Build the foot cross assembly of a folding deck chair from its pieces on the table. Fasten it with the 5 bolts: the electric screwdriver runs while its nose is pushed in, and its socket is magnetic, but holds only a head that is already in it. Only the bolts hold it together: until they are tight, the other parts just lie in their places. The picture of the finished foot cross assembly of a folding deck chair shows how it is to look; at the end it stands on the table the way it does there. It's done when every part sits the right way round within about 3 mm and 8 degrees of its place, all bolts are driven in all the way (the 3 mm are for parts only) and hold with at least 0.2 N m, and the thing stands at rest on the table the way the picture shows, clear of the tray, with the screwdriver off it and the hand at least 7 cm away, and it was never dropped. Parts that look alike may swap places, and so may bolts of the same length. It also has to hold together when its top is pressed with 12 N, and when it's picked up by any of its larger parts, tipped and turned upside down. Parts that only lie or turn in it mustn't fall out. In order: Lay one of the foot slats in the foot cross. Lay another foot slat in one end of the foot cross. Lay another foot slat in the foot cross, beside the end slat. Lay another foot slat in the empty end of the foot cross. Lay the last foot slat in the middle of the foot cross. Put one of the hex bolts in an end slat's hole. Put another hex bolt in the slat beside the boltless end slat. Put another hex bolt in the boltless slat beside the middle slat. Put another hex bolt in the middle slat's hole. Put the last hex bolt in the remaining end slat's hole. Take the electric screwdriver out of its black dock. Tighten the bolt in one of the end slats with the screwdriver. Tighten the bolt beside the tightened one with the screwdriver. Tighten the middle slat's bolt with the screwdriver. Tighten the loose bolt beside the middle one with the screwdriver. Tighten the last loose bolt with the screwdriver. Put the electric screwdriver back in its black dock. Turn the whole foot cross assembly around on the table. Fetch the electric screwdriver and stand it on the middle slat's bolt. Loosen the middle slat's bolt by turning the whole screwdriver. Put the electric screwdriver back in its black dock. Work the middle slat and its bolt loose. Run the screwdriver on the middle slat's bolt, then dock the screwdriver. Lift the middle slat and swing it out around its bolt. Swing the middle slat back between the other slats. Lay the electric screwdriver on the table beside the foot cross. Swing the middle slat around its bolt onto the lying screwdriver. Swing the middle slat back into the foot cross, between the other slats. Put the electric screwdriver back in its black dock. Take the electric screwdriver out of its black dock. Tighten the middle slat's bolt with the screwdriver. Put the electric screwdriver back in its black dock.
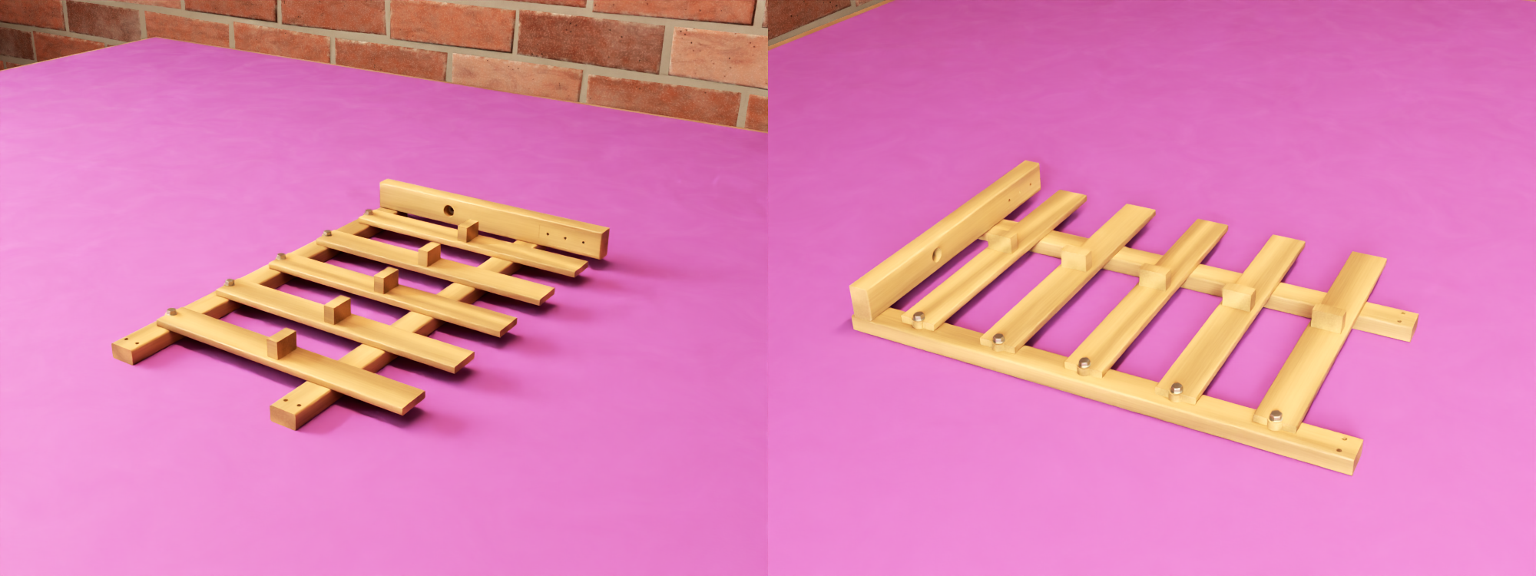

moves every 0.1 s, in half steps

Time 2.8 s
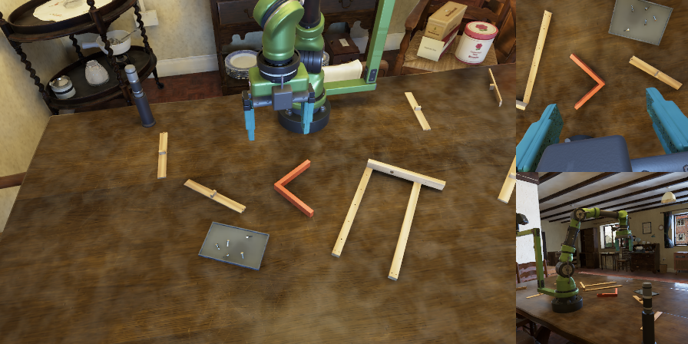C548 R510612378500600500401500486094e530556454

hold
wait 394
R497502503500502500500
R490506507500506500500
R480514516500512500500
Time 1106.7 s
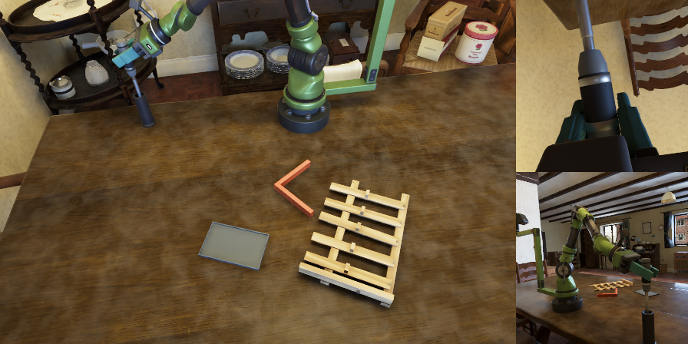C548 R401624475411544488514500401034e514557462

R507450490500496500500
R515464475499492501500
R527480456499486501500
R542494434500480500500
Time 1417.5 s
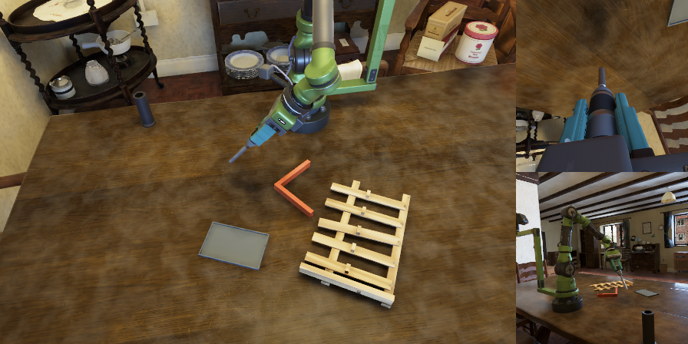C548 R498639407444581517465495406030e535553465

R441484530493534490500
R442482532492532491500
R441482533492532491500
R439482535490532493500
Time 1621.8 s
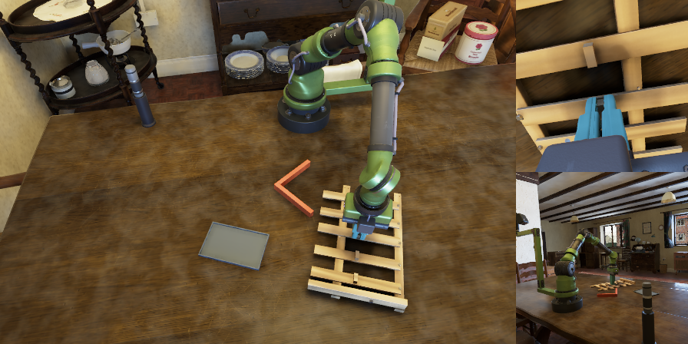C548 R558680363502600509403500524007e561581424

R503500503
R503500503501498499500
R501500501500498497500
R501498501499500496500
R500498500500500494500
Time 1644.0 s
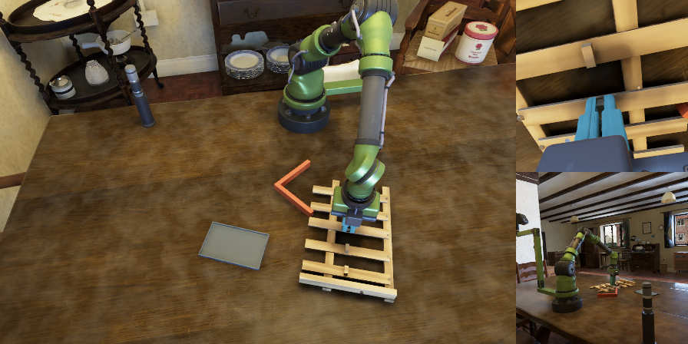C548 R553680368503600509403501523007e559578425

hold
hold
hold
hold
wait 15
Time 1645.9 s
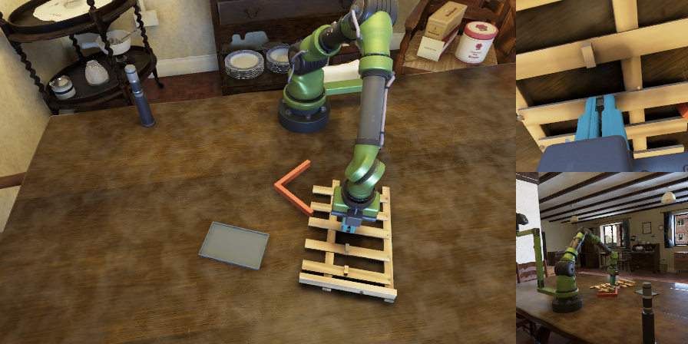C548 R553680368503600509403501523007e559578425

hold
hold
hold
hold
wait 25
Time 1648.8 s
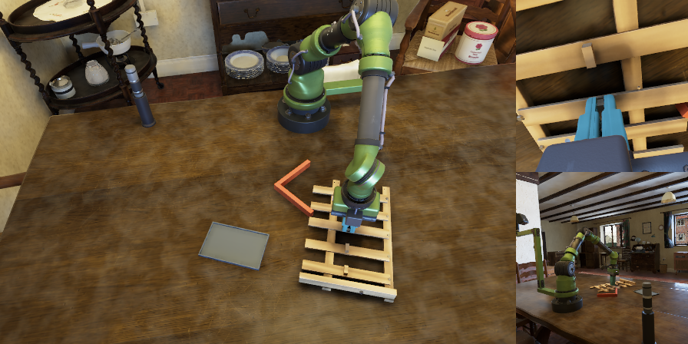C548 R553680368503599509403501523007e559578425

hold
R500500500499500499519
hold
hold
R500502500499500501500
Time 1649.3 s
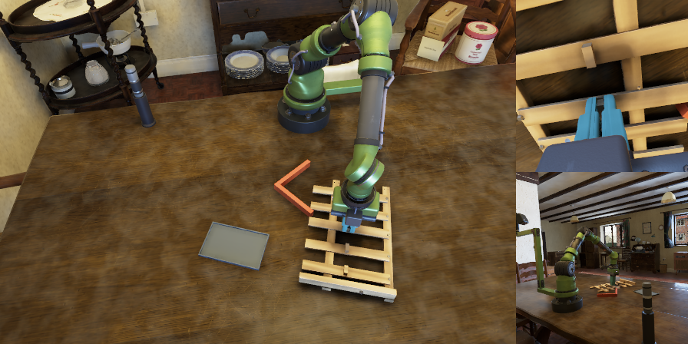C548 R553680368504600509403502523012e558578425

hold
R500500500
hold
hold
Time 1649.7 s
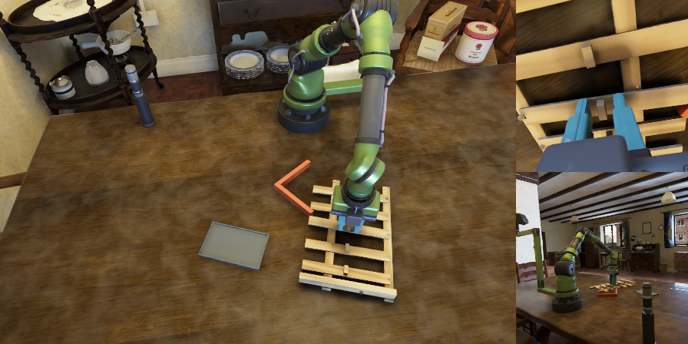C548 R552679368503600509403501523026e559577426

hold
hold
hold
hold
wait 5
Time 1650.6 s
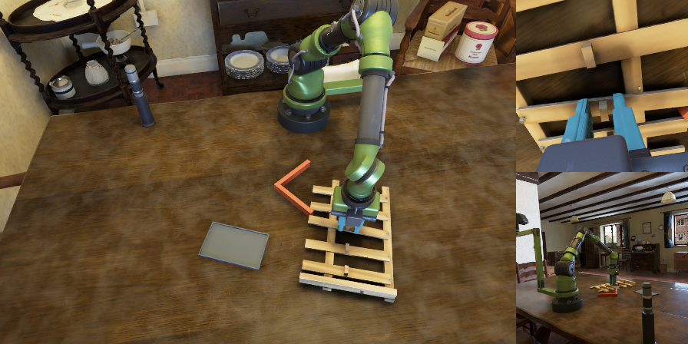C548 R553680368503600509403501523026e559577426

hold
hold
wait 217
R500500500497502500500
R499500501493502501500
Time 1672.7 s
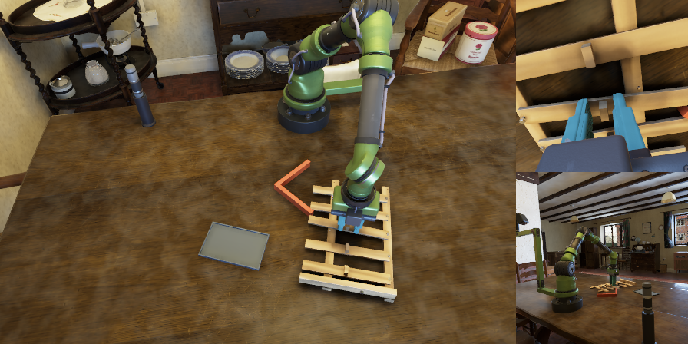C548 R553680368503600507403501523026e559577426

R500498503488504505500e515490519
R500498503486506505500
R499498501487504504500
R499500501490502504500
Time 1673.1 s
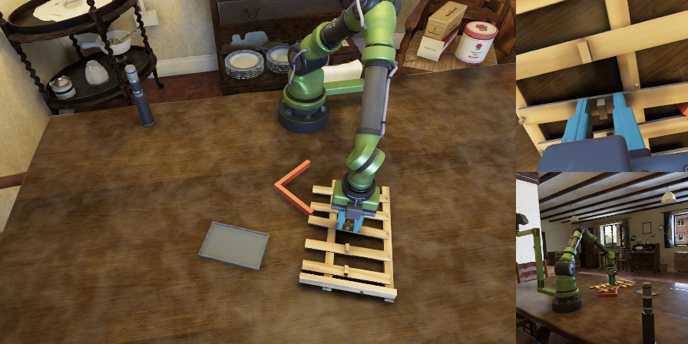C548 R552680368500600497404500526026e561574430

hold
hold
hold
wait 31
R500500500500502500474
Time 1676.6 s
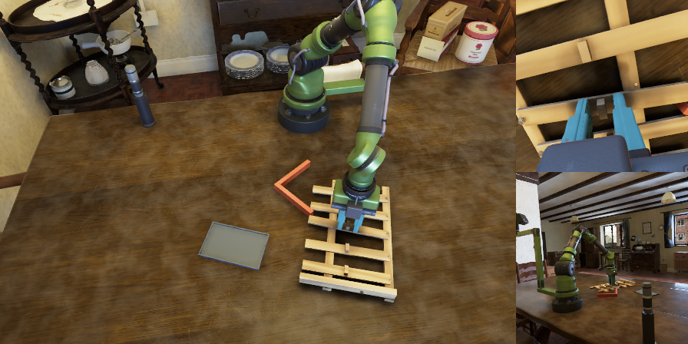C548 R552680368499600496404500527026e562574431

hold
R500500500500500500500
hold
hold
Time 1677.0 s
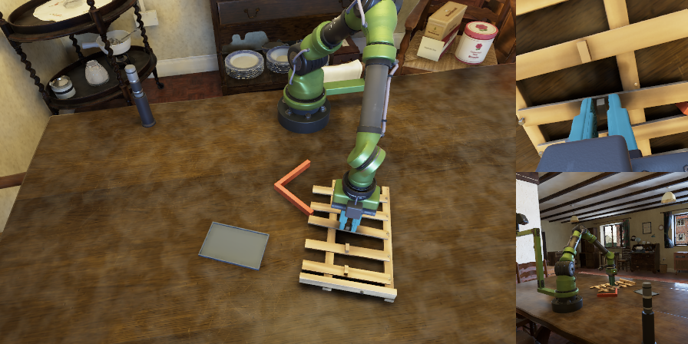C548 R552680368499600496404500527009e562574431

hold
hold
hold
hold
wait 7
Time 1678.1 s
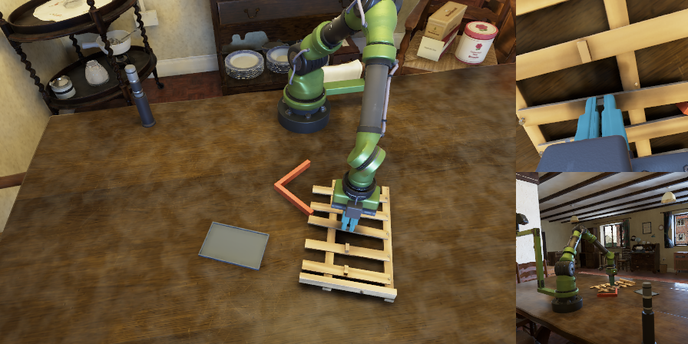C548 R552680368499600496404500527007e562574431

hold
hold
hold
hold
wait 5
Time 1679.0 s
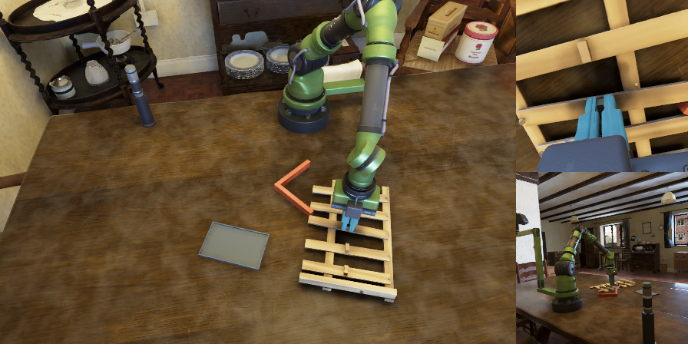C548 R552680368499600496404500527007e562574431

hold
hold
hold
hold
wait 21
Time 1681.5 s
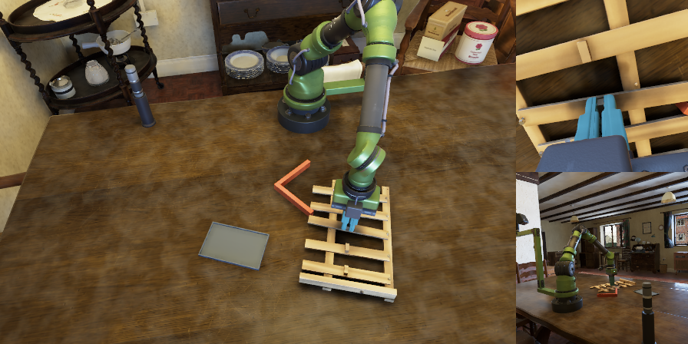C548 R552680368499600496404500527007e562574431

hold
hold
hold
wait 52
R500500500503500500500
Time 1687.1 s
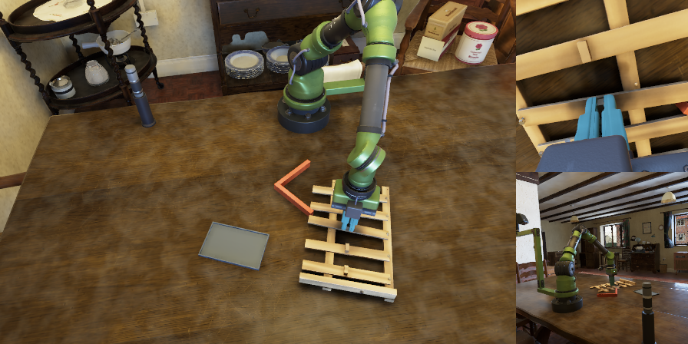C548 R552680368499600496404500527007e562574431

R500498500506500500500
R501498499507500502500
R501498499507500502500
R500498497
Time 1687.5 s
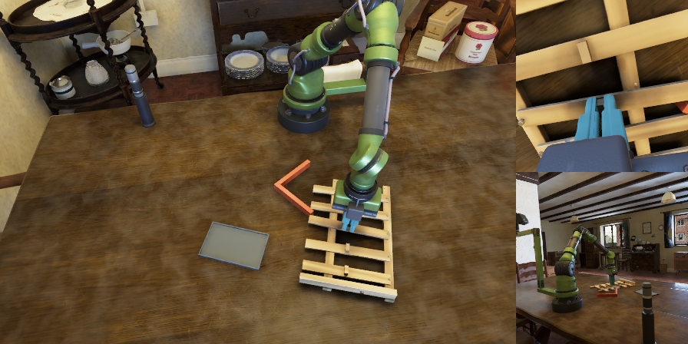C548 R553679368498600500404498527007e562575430

R500500497503496500500
R500500494503494500500
R500498494501492501500
R499498496500492500500
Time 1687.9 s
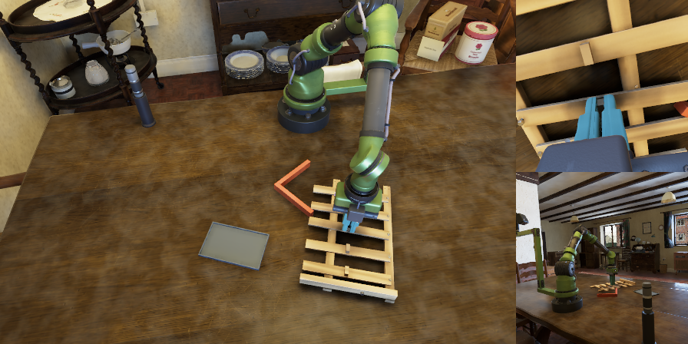C548 R552679367498600501403498524007e562576429

R499500496500494500500
hold
hold
R497500497500496500500
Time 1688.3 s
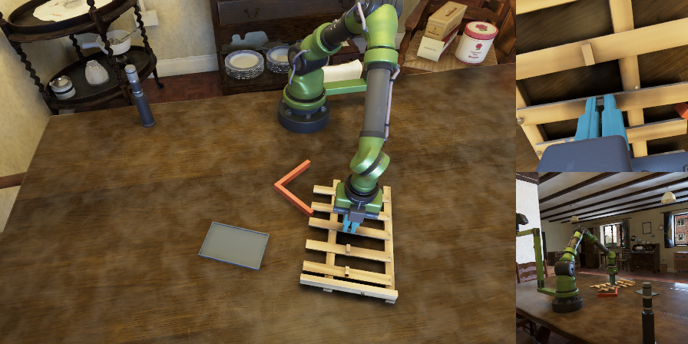C548 R553679367498600501403498522007e562576429

hold
hold
hold
hold
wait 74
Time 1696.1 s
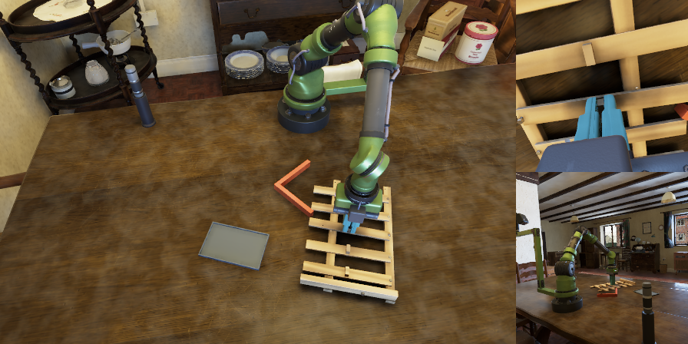C548 R553679367499600501402498522007e561576429

hold
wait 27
R500500500499500501500
R503502503
R504504502500500500500
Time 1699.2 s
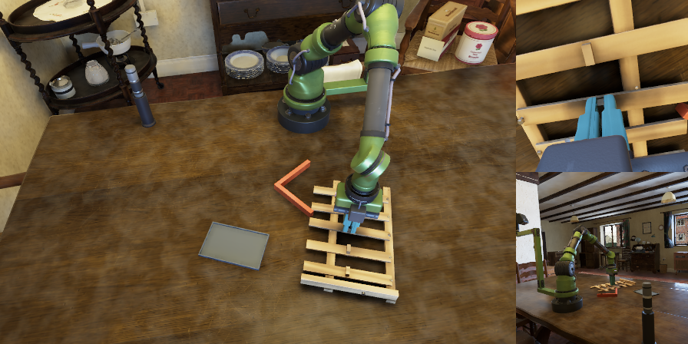C548 R553679367498600500403498522007e562576429

R503504500501500499500
R501504499504498499500
R501504499504498499500
R501506499504498499500
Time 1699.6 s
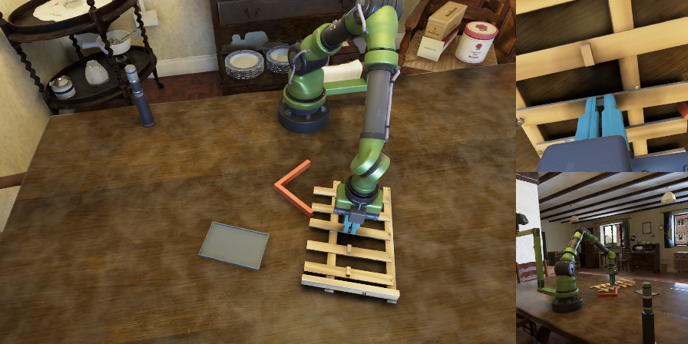C548 R553680367499600502403498523007e562576428

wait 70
R501504499
R501502499
R501500499
hold
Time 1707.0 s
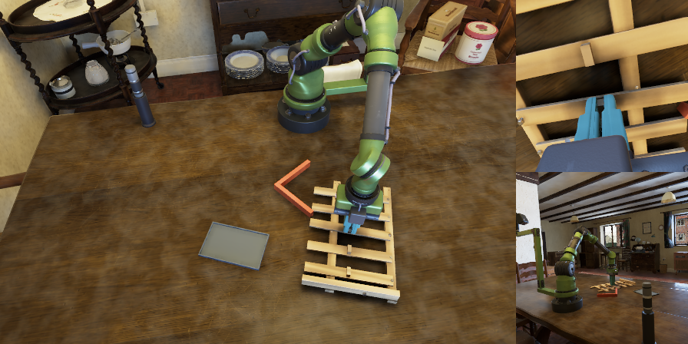C548 R553680367499600502403499522007e561577428

hold
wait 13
R500500500503500500519
hold
hold
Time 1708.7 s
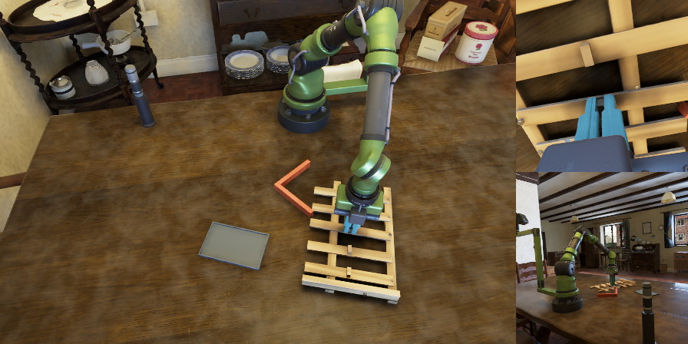C548 R553680367499600503403498523007e562577428

R500500500500498500500
hold
hold
hold
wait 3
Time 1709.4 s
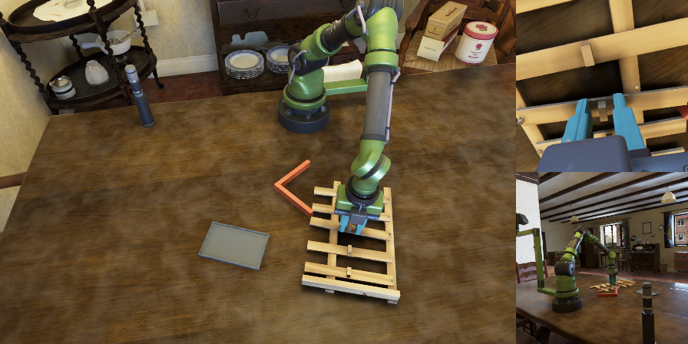C548 R553680367499600503402498522026e561577428

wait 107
R500498500
R500490500
R500482500500502500500
R501476501
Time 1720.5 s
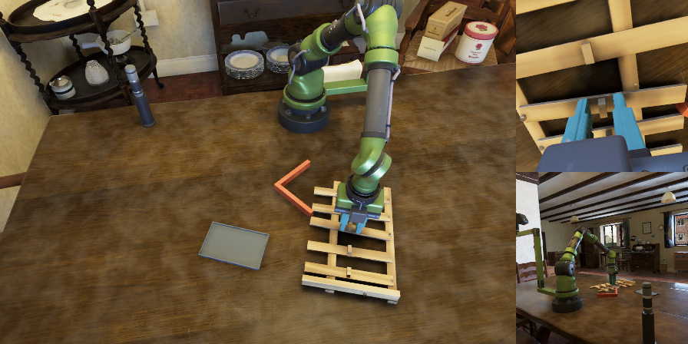C548 R553678367499600503403498522026e561576429

R508478500500508500500
R519488496500516500500
R530496494499524499500
R539498491499532499500
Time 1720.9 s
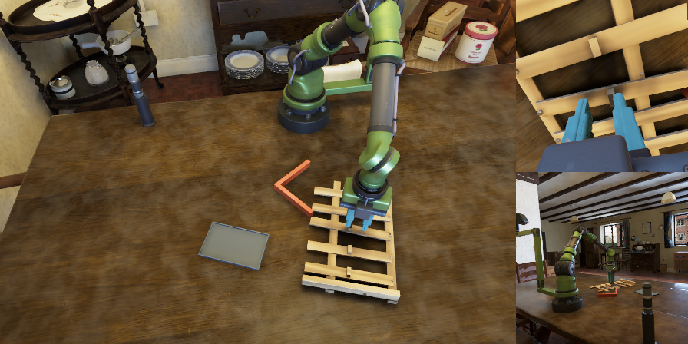C548 R557674366500600502406499533026e563575430

R543498490499536501491
R544496489499538501500
R546496490499538499500
R544496489499538499500
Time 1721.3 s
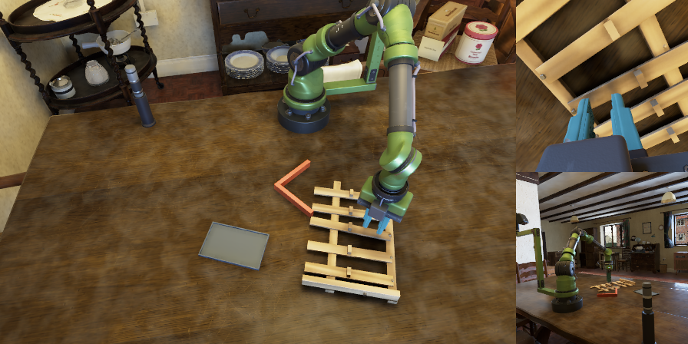C548 R567674364500600502419499559017e569578431

R541498489497536500500
R536500491497532500500
R527506494500524500500
R516516496500514500500
